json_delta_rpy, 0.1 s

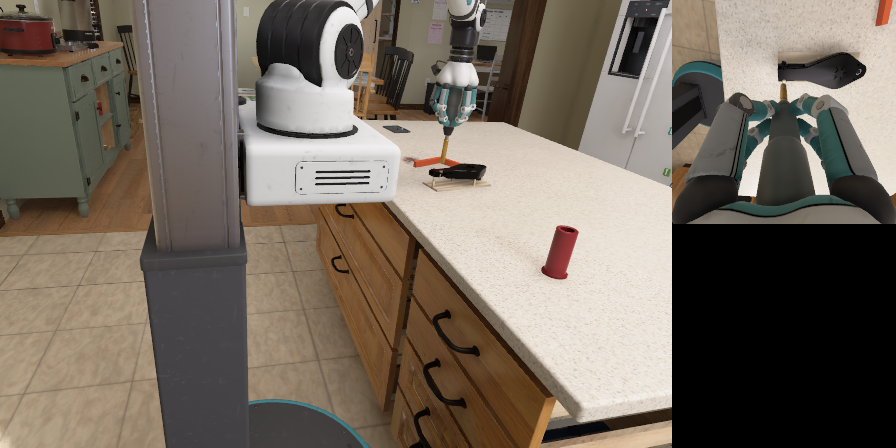R 540 456 959, 1 0 -100, 72 -69 0, 23, tips 0 -23 146, 22 -7 146, 11 15 146, -10 14 145, -18 -6 146. Base. Camera -67 -630 1184, 25 88 -41, 97 -24 6

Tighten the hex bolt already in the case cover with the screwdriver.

{"arm": {"grip": 0.05}}
